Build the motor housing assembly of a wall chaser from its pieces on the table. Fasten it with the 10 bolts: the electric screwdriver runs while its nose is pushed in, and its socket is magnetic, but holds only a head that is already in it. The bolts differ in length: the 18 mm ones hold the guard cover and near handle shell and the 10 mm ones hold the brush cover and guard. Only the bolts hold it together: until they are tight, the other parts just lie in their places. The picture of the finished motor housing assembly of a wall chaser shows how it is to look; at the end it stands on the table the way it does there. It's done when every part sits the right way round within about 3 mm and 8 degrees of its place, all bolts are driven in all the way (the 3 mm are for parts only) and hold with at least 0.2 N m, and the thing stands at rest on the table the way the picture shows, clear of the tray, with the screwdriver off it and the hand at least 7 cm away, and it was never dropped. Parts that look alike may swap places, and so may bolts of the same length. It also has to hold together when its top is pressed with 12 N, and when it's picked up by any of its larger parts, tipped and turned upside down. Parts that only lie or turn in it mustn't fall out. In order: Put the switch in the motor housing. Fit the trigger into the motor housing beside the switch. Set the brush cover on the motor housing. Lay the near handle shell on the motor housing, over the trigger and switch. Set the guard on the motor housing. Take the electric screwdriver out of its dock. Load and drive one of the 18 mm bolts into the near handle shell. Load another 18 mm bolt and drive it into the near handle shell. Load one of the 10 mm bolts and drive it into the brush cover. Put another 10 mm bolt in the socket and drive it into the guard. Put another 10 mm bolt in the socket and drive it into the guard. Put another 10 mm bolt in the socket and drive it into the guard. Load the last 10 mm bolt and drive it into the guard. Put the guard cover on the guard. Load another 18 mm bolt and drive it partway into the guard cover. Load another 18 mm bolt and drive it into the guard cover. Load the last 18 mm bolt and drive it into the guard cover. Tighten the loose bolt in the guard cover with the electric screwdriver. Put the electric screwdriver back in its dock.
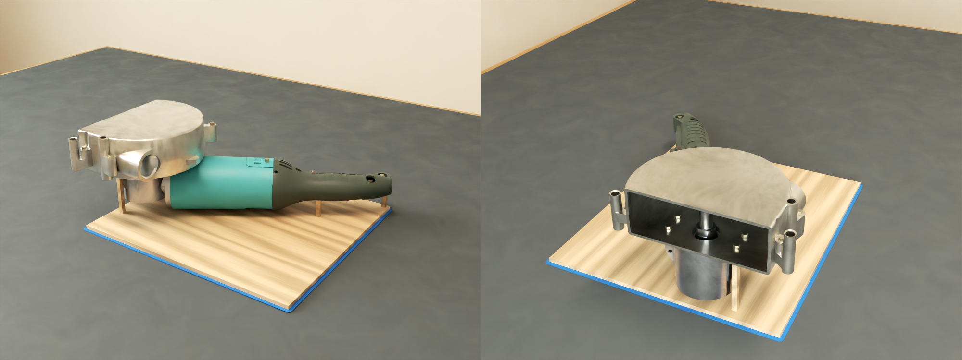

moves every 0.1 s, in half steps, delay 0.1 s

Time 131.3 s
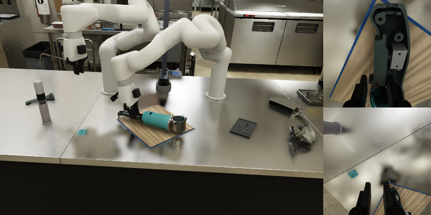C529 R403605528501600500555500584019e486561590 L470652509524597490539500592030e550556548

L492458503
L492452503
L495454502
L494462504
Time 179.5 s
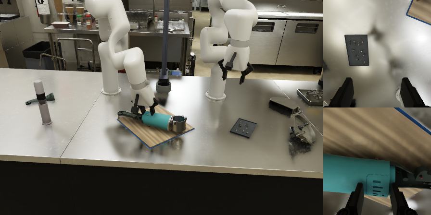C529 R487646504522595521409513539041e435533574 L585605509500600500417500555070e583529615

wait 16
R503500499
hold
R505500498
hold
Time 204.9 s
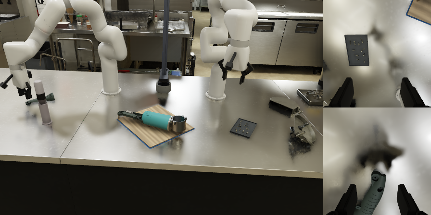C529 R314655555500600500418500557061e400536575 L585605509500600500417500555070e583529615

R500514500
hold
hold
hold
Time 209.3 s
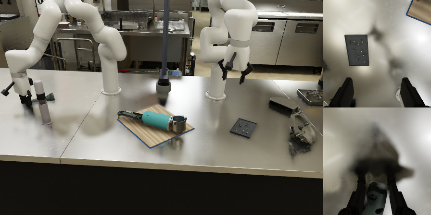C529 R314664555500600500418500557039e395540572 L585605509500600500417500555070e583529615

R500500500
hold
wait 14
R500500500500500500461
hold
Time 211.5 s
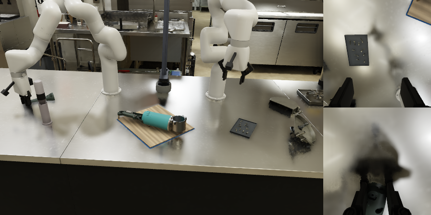C529 R314664555500600500418500557030e395539572 L585605509500600500417500555070e583529615

hold
R502500501
R502496501
R500490500
R498480499
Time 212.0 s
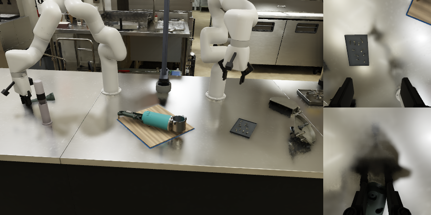C529 R314664555500600500418500557030e396539572 L585605509500600500417500555070e583529615

R498472499
R500468500
R500468500
R500472500
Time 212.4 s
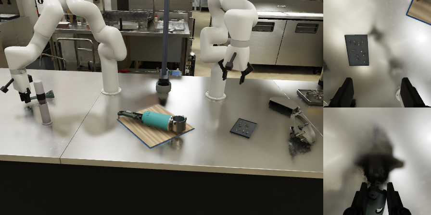C529 R314658555499600500418500557030e399536575 L585605509500600500417500555070e583529615

R500480500
R500486500
hold
hold
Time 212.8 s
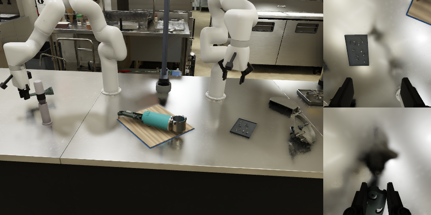C529 R314654555499600500418500557030e400535576 L585605509500600500417500555070e583529615

hold
hold
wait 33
R501494498
R506484496500502500500
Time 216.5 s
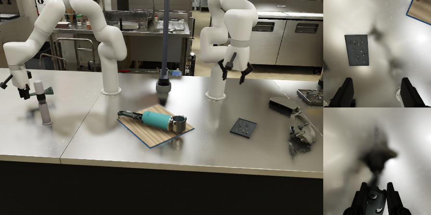C529 R314654555500600500418500557030e400535576 L585605509500600500417500555070e583529615

R517468492500504500500
R531454486500506500500
R542438476500508500500
R557432472500512500500
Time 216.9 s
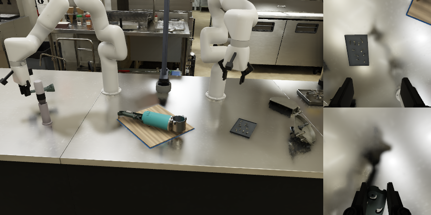C529 R320645552499600499420500560030e407531584 L585605509500600500417500555070e583529615

R565434469501514498500
R573436466501516498500
R579440464501514498500
R580440465501516498500
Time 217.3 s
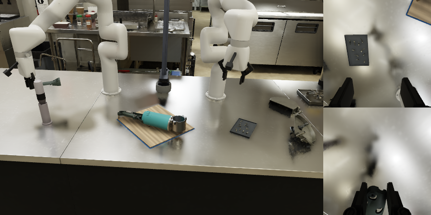C529 R335631545499600499427500568030e415526601 L585605509500600500417500555070e583529615

R580442465501516498500
R581442463501516498500
R586448463501516498500
R591454465501516498500
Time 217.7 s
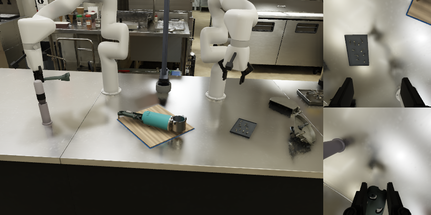C529 R352619537499600499436500577030e420527615 L585605509500600500417500555070e583529615

R590468467501518498500
R593476466501518498500
R599490467501518498500
R600500470501518498500
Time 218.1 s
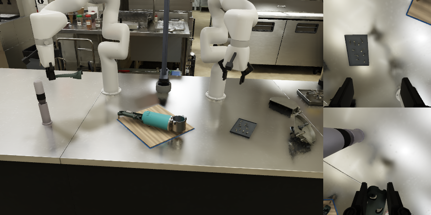C529 R371614531499600499446500584030e424528621 L585605509500600500417500555070e583529615

R601512472501520498500
R600518476501520498500
R601522477500520500500
R600524480498518499500
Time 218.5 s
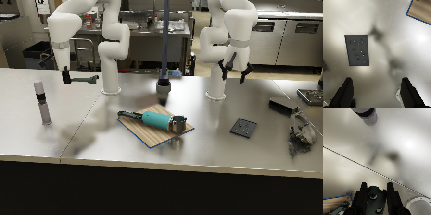C529 R392617525499600500460500592030e426528623 L585605509500600500417500555070e583529615

R601528483498518499500
R600534485501518498500
R599538487501518498500
R595538489498518499500
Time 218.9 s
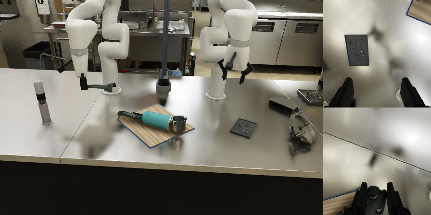C529 R413624522500600501472499596030e426528622 L585605509500600500417500555070e583529615

R597540490498518499500
R598542493500518500500
R593544495501518498500
R591548494499516497500
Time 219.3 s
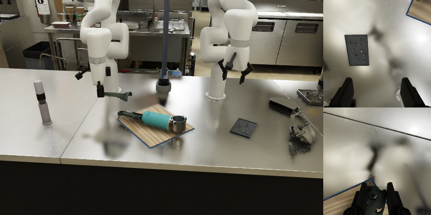C529 R434633520499600501485499599030e427527616 L585605509500600500417500555070e583529615

R580550495498514499500
R566550496498512499500
R548548496498508499500
R528544497498504499500
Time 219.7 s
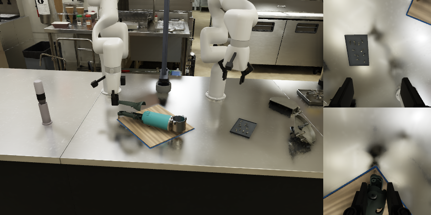C529 R448643519500600501495499600030e428526606 L585605509500600500417500555070e583529615

R514534498498502499500
R504522500
R500512500
hold
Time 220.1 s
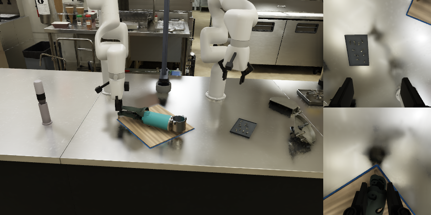C529 R450649519500600500495500600030e429526601 L585605509500600500417500555070e583529615

R498502499
hold
hold
hold
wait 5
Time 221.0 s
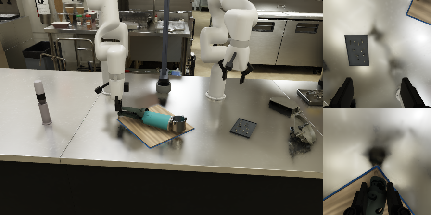C529 R450649519500600500495500600030e429526601 L585605509500600500417500555070e583529615

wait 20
R500502500
R499502502
R499504502
R499504502
R499508502
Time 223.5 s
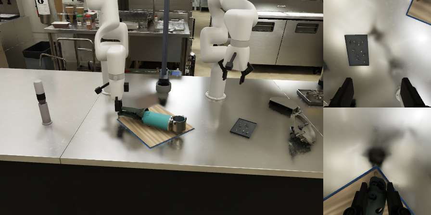C529 R449650519500600500495500600030e429526600 L585605509500600500417500555070e583529615

R500508500
R502508501
R502506501
R499506502
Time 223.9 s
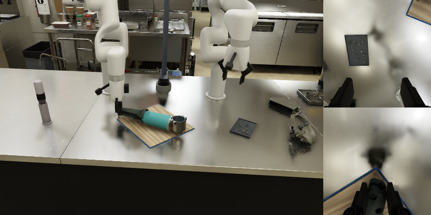C529 R450651519500600500495500600030e429526599 L585605509500600500417500555070e583529615

hold
hold
hold
R500500500
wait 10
R500502500
R501504498
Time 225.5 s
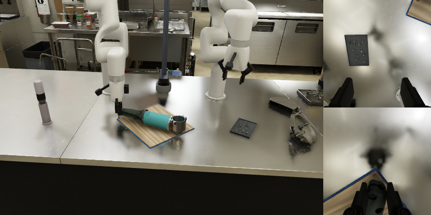C529 R449652519500600500495500600030e429526599 L585605509500600500417500555070e583529615

hold
R501502498
hold
hold
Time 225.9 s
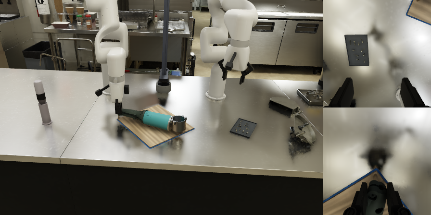C529 R450653519500600500495500600030e429526598 L585605509500600500417500555070e583529615

R502500501
R502502501
hold
R502502501
hold
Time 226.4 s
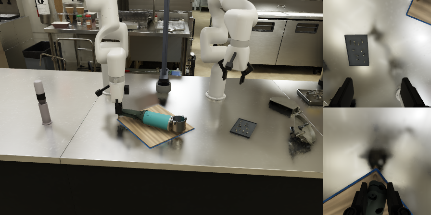C529 R450653519500600500496500600030e429526598 L585605509500600500417500555070e583529615

hold
R500502500
hold
R501502498
R501502498
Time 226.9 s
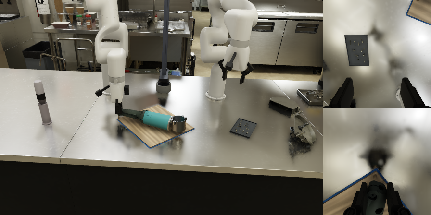C529 R450653519500600500496500600030e429526597 L585605509500600500417500555070e583529615

R501502498
R502502501
R502504501
R500500500
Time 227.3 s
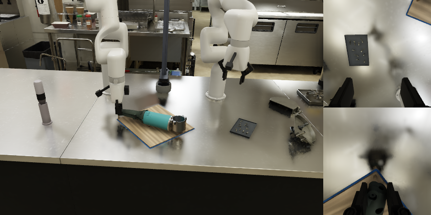C529 R450653519500600500495500600030e429526597 L585605509500600500417500555070e583529615

hold
hold
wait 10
R500500500500500500515
R502500501500500500509
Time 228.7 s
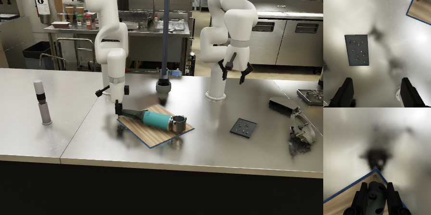C529 R450653519500600500495500600030e429526597 L585605509500600500417500555070e583529615

hold
hold
hold
hold
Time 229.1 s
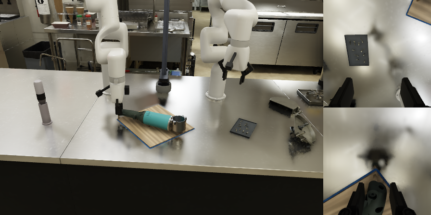C529 R450653519500600500495500600039e429526597 L585605509500600500417500555070e583529615

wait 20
R500494500
R500488500
R504480497
R510476498500500500461
R521474492
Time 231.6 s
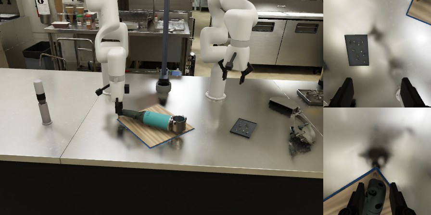C529 R450651519500600500495500600039e429526600 L585605509500600500417500555070e583529615

R533476491
R544482485
R556490484
R558496485
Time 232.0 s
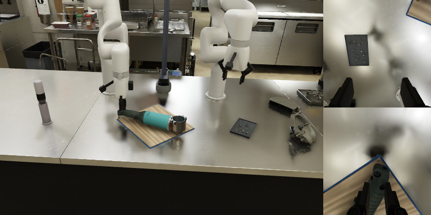C529 R458646517500600499495501600014e429526598 L585605509500600500417500555070e583529615

R556498484
R546502486
R534504489
R520506494
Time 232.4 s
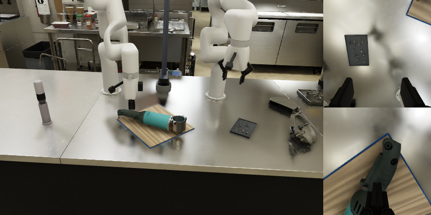C529 R468646514500600500495500600000e430527592 L585605509500600500417500555070e583529615

R511504496
hold
hold
hold
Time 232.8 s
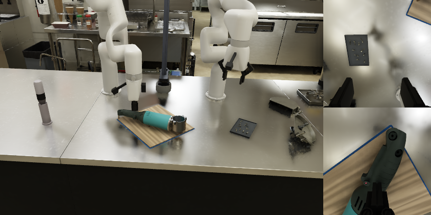C529 R471647513500600500495500600000e431527591 L585605509500600500417500555070e583529615

R500500500
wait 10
R500502500
R500504500
R500506500
R500506500
R500506500
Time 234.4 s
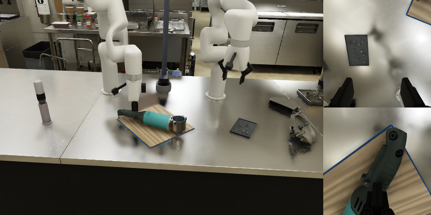C529 R471648513500600500495500600000e431527590 L585605509500600500417500555070e583529615

R500506500
R500506500
R500504500
R500504500
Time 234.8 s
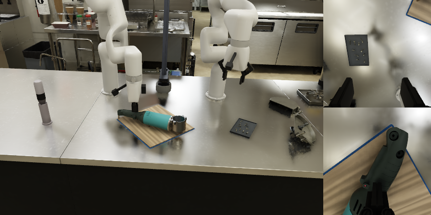C529 R471649513500600500495500600000e431527589 L585605509500600500417500555070e583529615

R500504500
R499506502
R500500500
hold
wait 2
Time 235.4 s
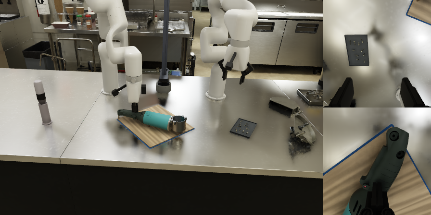C529 R471649513500600500495500600000e431527589 L585605509500600500417500555070e583529615

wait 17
R500494500
R500486500500500500540
R500470500500500500540
R499456502500500500540
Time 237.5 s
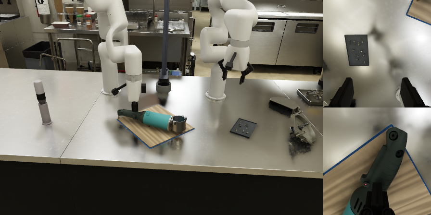C529 R471646513500600500495500600007e431527592 L585605509500600500417500555070e583529615

R500448500500500500540
R500450500502500501540
R500460500502500501535
R500472500
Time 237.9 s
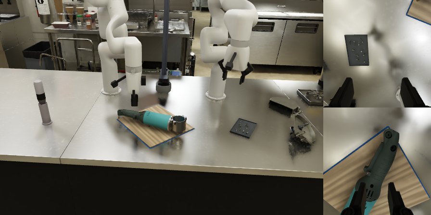C529 R471636513500600500495500600043e430526599 L585605509500600500417500555070e583529615

R500488500
hold
R500500500
hold
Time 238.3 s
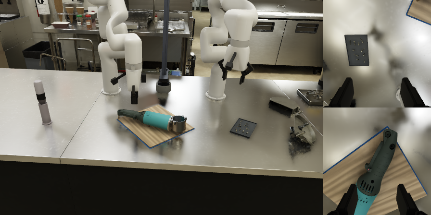C529 R471634513500600500495500600060e430526599 L585605509500600500417500555070e583529615

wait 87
L503500499
R491494500 L510502498
R479488501500496500500 L522504495501500503519
R463480503500492500500 L539508492500500504500
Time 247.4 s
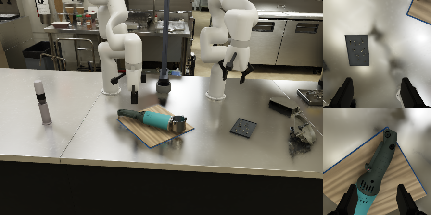C529 R469633513500600500495500600060e430526601 L586605509500600500417500555070e583529614

R450474508501488498500 L559512488501498507500
R435462507501484498500 L574516484500500509500
R423456508500482500500 L586516481502500510500
R417452508500482500500 L593516480502500510500
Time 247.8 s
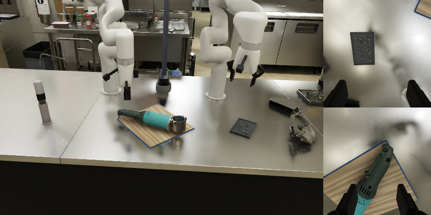C529 R458627515500600500485500599060e428526611 L599608506494600501417495555089e585527608

R416454509502480501500 L593518480502498510500
R417452508502480501500 L594518478499498511500
R417452508502480501500 L593518480499500511500
R413450508501482503500 L595520480500500509500
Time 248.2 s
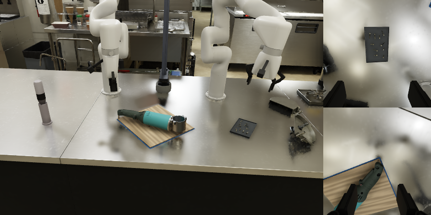C529 R441617517501600500471500596060e427528620 L618612501486599502417487555089e590526595

R421454508501482503500 L591518481502500510500
R429458506500484500500 L591518481502498510500
R440464505500486500500 L593518480500498509500
R457474502502490501500 L592518479499500511500
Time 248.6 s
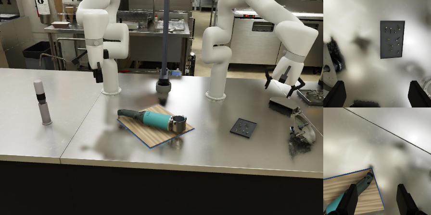C529 R425608518501600499459501591060e426529625 L638615497479598503418481554089e597527581

R473486501502494501500 L593518480501500512500
R487492500 L596516479502498510500
L594518478502500510500
R500500500 L593518480502500510500
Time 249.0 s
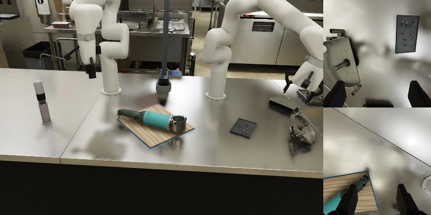C529 R420605519500600500456500590060e426529625 L658619493472596505420474554089e608534565

L592518479501500512500
L579518482500498509500
L569514486499498506500
L550510488499500506500
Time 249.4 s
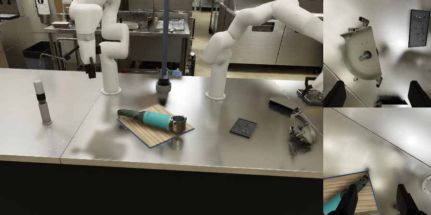C529 R419605519500600500456500590060e426529625 L676623489465594505422468553089e621546554

L532506493
hold
L505500498
hold
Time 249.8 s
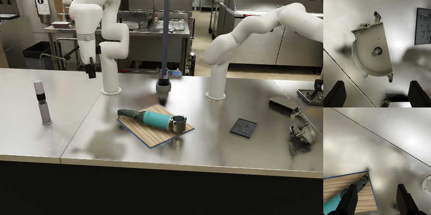C529 R420605519500600500456500590060e426529625 L681624487463593505422466553089e625550552

hold
hold
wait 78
L500502500501500503500
L500508500502500505500
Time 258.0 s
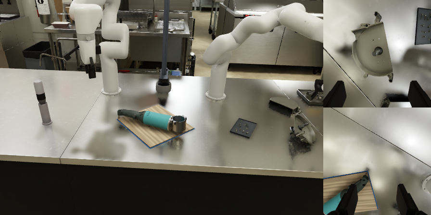C529 R420605519500600500456500590060e426529625 L681624487463593505422466553089e625550552

L499516497502498510460
L499524493502498514460
L499532493504498520460
L497540492504496524500
